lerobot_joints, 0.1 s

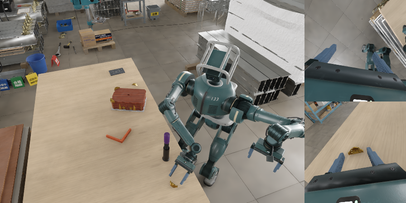R joints 97 -13 -124 78 -140 71 118, 569 109 36, 86 -1 -51, -1 -100 0, 68. L joints 154 73 -126 94 -71 115 -160, 365 448 292, 0 0 -100, 0 -100 0, 110. Torso joints 261. Base. Camera 1149 453 1185, -57 -51 -65, -65 76 -2
{"right_j1.pos": 96.9, "right_j2.pos": -13.4, "right_j3.pos": -124.3, "right_j4.pos": 78.3, "right_j5.pos": -140.0, "right_j6.pos": 70.5, "right_j7.pos": 117.6, "right_grip.pos": 62, "left_j1.pos": 154.4, "left_j2.pos": 73.2, "left_j3.pos": -125.6, "left_j4.pos": 94.3, "left_j5.pos": -71.1, "left_j6.pos": 115.4, "left_j7.pos": -160.2, "left_grip.pos": 100, "t1.pos": 260.6, "forward.pos": 0.0, "left.pos": 0.0, "turn_left.pos": 0.0}

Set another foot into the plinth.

{"right_j1.pos": 95.1, "right_j2.pos": -14.1, "right_j3.pos": -125.0, "right_j4.pos": 75.0, "right_j5.pos": -140.6, "right_j6.pos": 69.0, "right_j7.pos": 117.0, "right_grip.pos": 62, "left_j1.pos": 154.4, "left_j2.pos": 73.2, "left_j3.pos": -125.6, "left_j4.pos": 94.2, "left_j5.pos": -71.0, "left_j6.pos": 115.4, "left_j7.pos": -160.2, "left_grip.pos": 100, "t1.pos": 260.6, "forward.pos": 0.0, "left.pos": 0.0, "turn_left.pos": 0.0}
